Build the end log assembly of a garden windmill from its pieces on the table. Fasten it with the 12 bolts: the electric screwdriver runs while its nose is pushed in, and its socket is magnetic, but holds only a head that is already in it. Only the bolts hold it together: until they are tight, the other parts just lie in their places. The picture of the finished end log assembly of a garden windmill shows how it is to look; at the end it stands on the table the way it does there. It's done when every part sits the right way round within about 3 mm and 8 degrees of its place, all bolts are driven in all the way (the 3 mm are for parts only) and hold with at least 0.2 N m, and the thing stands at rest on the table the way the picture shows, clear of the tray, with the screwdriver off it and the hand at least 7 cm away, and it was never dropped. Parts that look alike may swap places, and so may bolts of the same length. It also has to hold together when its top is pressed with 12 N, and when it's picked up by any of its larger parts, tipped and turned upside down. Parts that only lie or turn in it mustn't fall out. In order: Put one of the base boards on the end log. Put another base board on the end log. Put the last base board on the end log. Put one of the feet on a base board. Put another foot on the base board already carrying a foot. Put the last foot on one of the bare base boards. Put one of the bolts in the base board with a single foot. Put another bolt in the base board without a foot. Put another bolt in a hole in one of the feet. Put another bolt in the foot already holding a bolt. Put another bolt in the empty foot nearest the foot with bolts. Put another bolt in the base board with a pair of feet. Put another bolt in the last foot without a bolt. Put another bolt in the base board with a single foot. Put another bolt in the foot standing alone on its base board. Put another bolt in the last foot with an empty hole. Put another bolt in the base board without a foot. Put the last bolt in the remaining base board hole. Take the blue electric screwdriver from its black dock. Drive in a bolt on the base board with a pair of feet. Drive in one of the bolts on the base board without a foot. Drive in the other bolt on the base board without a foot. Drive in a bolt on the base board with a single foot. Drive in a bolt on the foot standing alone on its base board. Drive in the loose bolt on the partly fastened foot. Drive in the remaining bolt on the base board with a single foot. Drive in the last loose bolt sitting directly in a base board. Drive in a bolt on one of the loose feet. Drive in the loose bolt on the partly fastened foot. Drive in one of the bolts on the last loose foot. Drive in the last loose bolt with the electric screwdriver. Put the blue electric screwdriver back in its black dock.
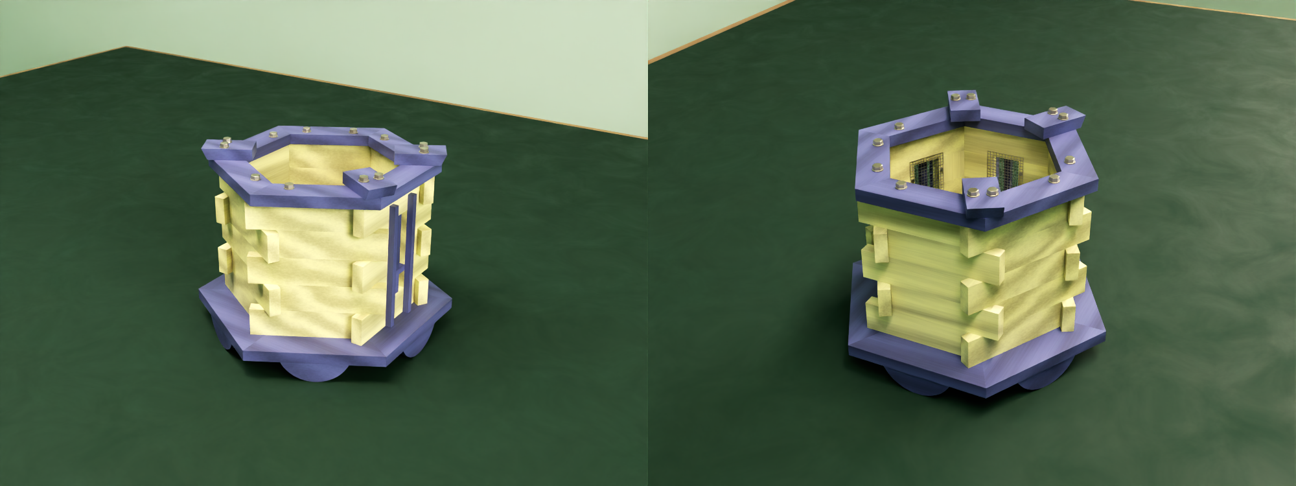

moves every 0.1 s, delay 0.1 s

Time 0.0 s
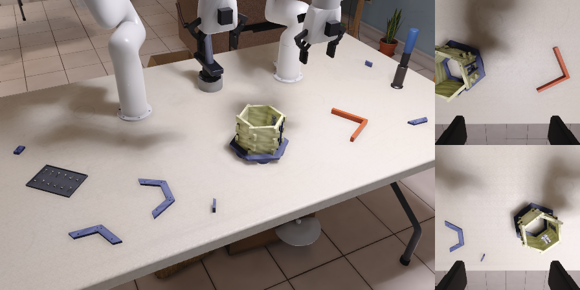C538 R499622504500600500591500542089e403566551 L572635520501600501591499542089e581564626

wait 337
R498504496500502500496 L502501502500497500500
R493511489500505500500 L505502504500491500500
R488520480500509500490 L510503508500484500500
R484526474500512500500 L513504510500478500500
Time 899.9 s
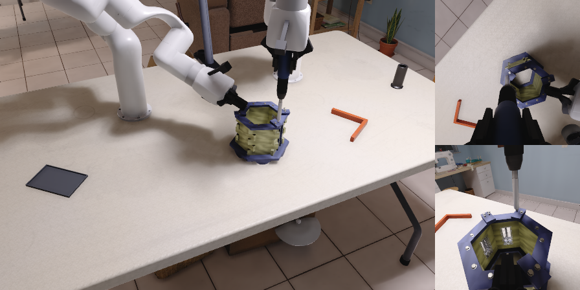C538 R518668508584535458452511413000e396574527 L543624487500600501405500531034e569572589

hold
L500501500
hold
hold
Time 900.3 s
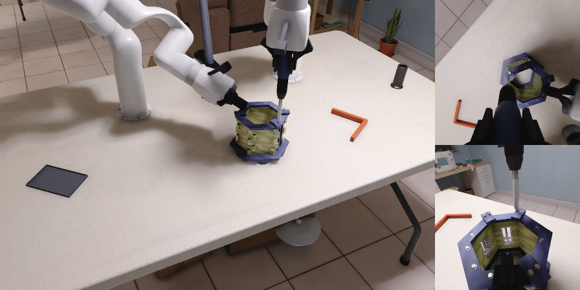C538 R518668508584535458452511413000e396574527 L543624487500600501405500531034e569572590

hold
hold
hold
hold
hold
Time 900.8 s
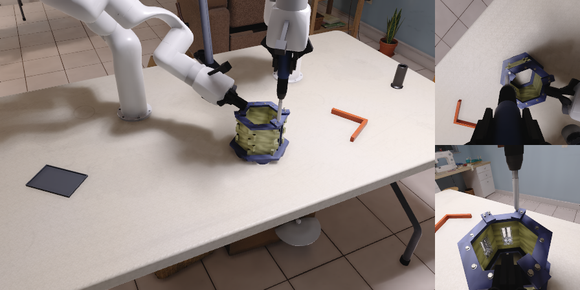C538 R518668508584535458452511413000e396574527 L543624487500600501405500531034e569572589

hold
hold
L500500500
hold
hold
hold
L500499500
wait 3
L500500500
hold
L500499500
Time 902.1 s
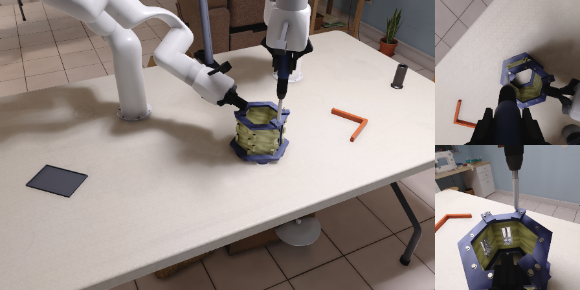C538 R518668508584535458452511413000e396574527 L543624487500600501405500531034e569572590

L500500500
hold
hold
hold
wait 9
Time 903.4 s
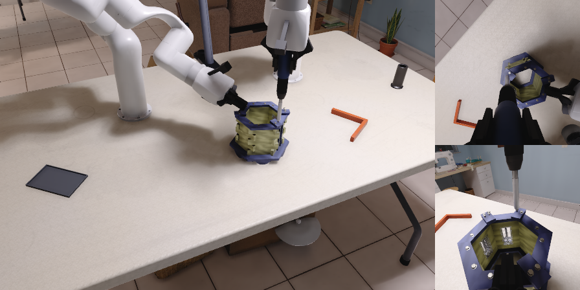C538 R518668508584535458452511413000e396574527 L543624487500600501405500531034e569572590

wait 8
L499500501
hold
L499499502
L499500501
hold
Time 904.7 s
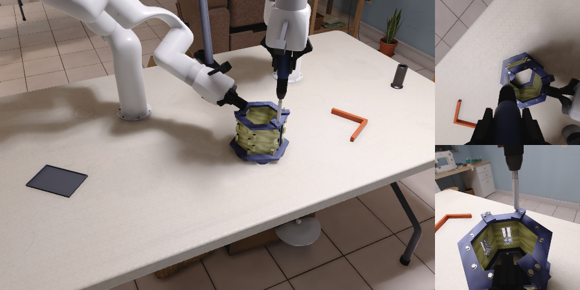C538 R518668508584535458452511413000e396574527 L543624487500600501405500531034e569572590

L500499499
L501499499
hold
L501499499
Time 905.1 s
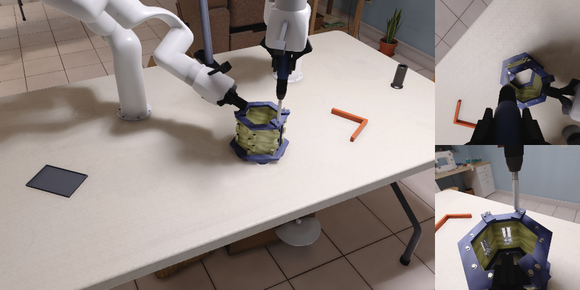C538 R518668508584535458452511413000e396574527 L543625487500600501405500532034e569572590

hold
hold
hold
hold
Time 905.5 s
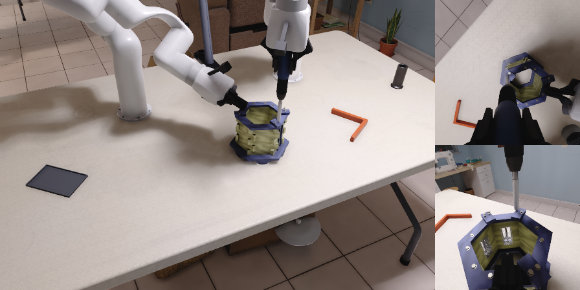C538 R518668508584535458452511413000e396574527 L543625487500600501405500531034e569572589

hold
L500500500
hold
hold
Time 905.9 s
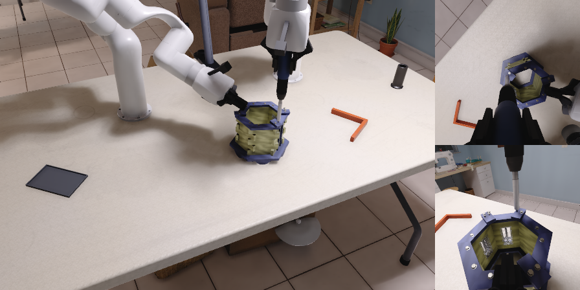C538 R518668508584535458452511413000e396574527 L543625487500600501405500531034e569572589

hold
L500500500
hold
hold
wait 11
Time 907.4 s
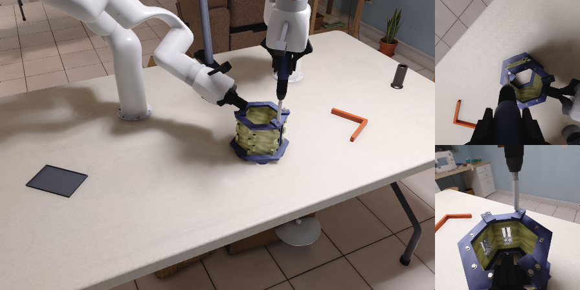C538 R518668508584535458452511413000e396574527 L543625487500600501405500531034e569572590

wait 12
L500501500
L501503500
L501504500
L501505500
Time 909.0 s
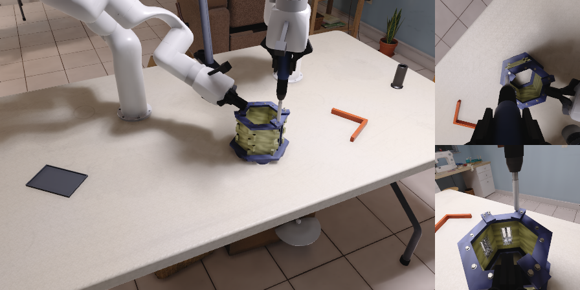C538 R518668508584535458452511413000e396574527 L543625487500600501405500532034e569572590

L500506500
hold
L500506500
hold
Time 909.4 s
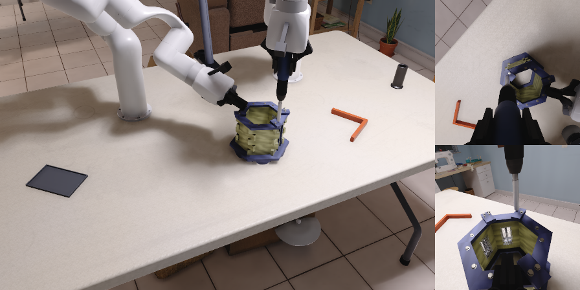C538 R518668508584535458452511413000e396574527 L543625487500600501405500531034e569572590

L501507500
hold
hold
L500506500
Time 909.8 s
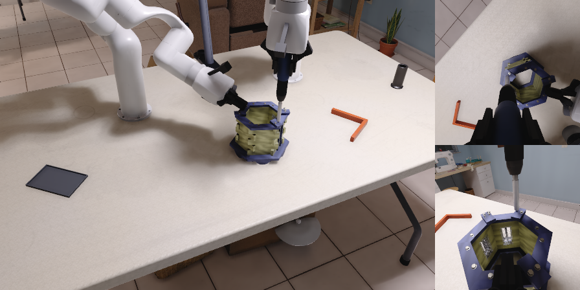C538 R518668508584535458452511413000e396574527 L543626487500600501405500531034e569572590

hold
hold
hold
hold
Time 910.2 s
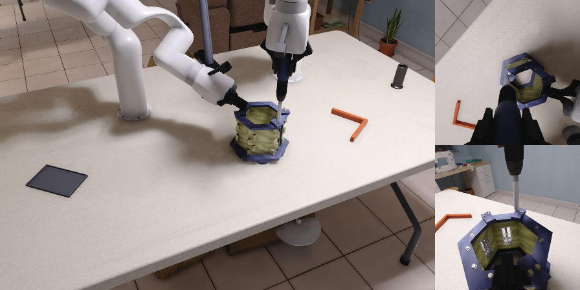C538 R518668508584535458452511413000e396574527 L543626487500600501405500531034e569572590

L501506500
hold
L501507500
hold
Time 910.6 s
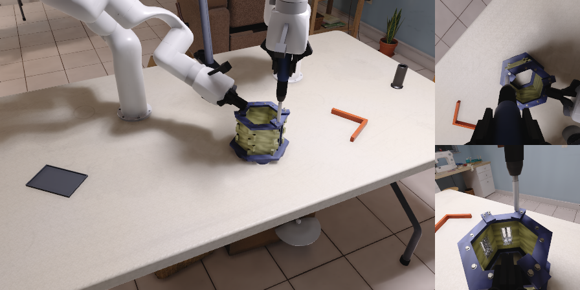C538 R518668508584535458452511413000e396574527 L543626487500600501405500531034e569572590

L500507500
hold
L500507500
hold
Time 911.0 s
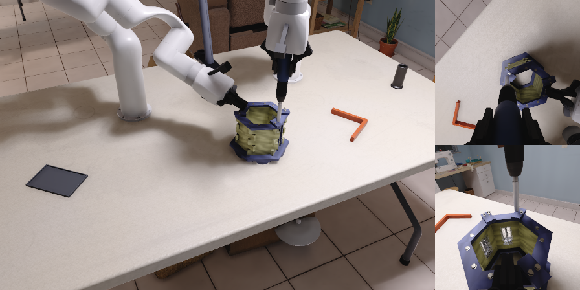C538 R518668508584535458452511413000e396574527 L543626487500600501405500531034e569572590

L501507500
L501507500
hold
L500507500
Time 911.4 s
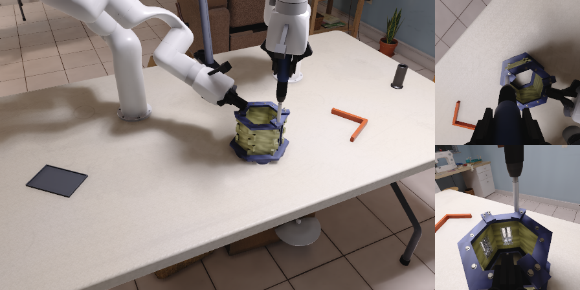C538 R518668508584535458452511413000e396574527 L543627487500600501405500531034e569572590

hold
L500507500
hold
L501508500
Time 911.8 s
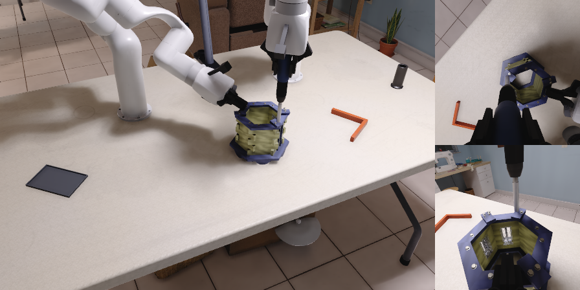C538 R518668508584535458452511413000e396574527 L543627487500600501405500531034e569572590

hold
hold
hold
hold
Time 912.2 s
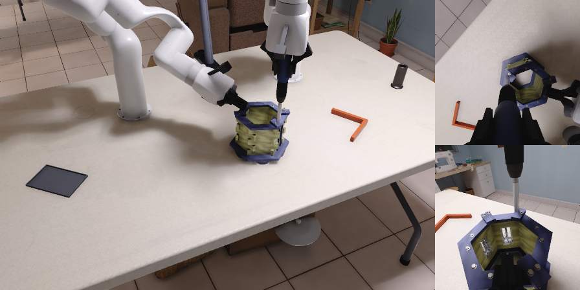C538 R518668508584535458452511413000e396574527 L543627487500600501405500531034e569572590

hold
hold
hold
hold
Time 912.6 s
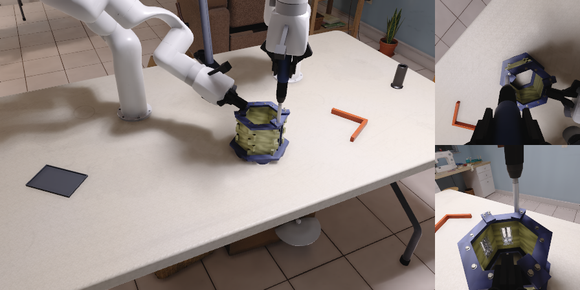C538 R518668508584535458452511413000e396574527 L543627487500600501405500531034e569572590

L500507500
hold
hold
hold
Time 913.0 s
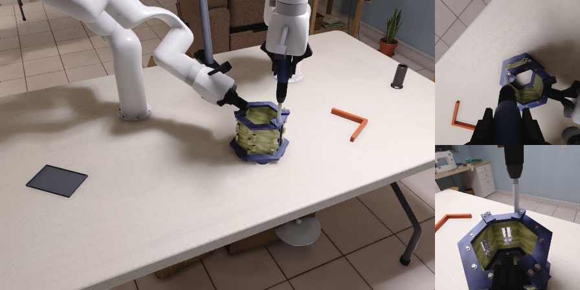C538 R518668508584535458452511413000e396574527 L543627487500600501405500531034e569572590

hold
hold
hold
hold
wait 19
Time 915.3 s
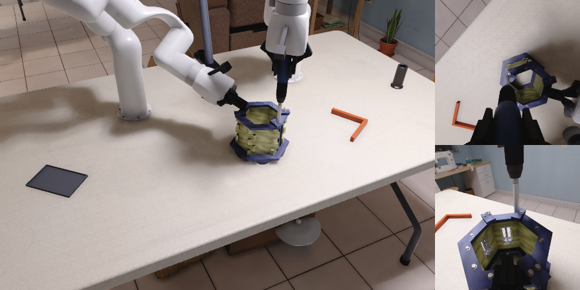C538 R518668508584535458452511413000e396574527 L543627487500600501405500531034e569572590

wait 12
L501506500
L501501500
L501494500
L501489500
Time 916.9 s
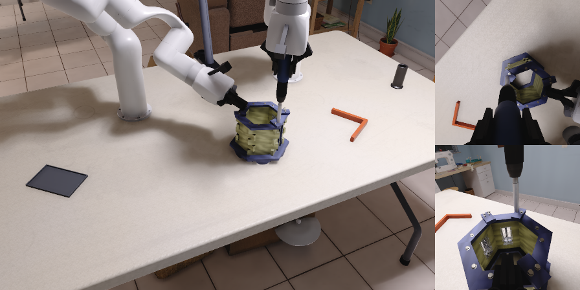C538 R518668508584535458452511413000e396574527 L543626487500600501405499531034e569572590

L501486502
L504485508
L506491515
L511496523
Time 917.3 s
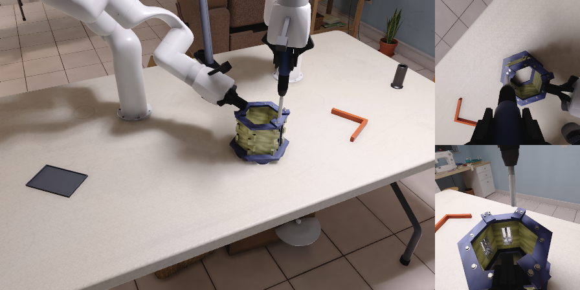C538 R518668508584535458452511413000e396574527 L544622489500600501405500532034e569571591

L514497527
L512499524
L510503518
L504504509
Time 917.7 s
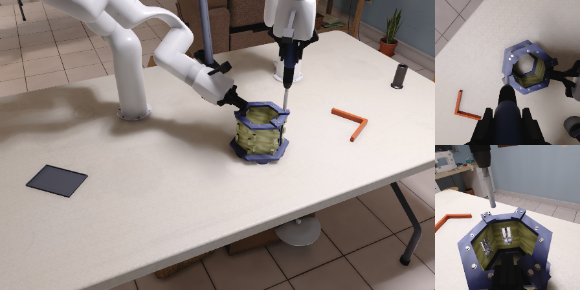C538 R518668508584535458452511413000e396574527 L549622498500600500405500531034e570567602

L502501503
hold
L500500500
hold
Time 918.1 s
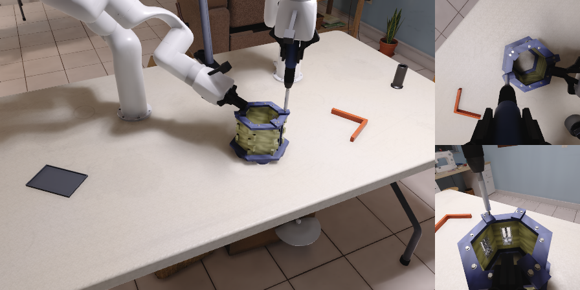C538 R518668508584535458452511413000e396574527 L549623500500600501405500531034e570566605

hold
hold
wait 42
L500500500
hold
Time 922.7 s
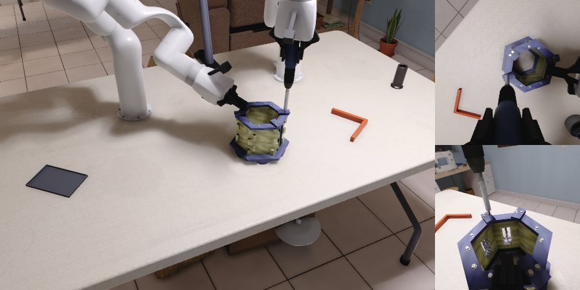C538 R518668508584535458452511413000e396574527 L549623500500600501405500531034e570566605

L500501501
hold
L500501500
hold
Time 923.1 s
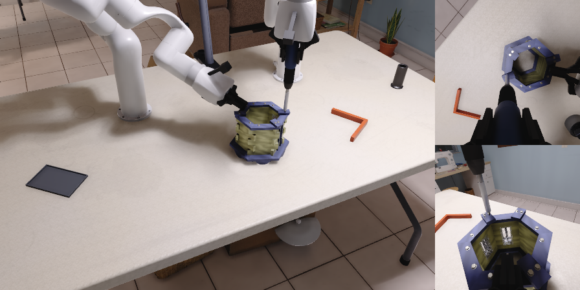C538 R518668508584535458452511413000e396574527 L549624500500600501405500531034e570566605

L500501500
L500501500
L500501500
hold
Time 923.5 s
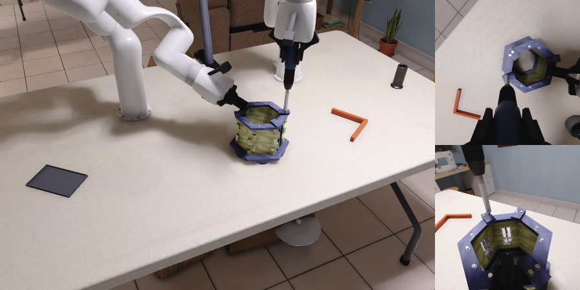C538 R518668508584535458452511413000e396574527 L549624500500600501405500531034e570566605

hold
hold
hold
hold
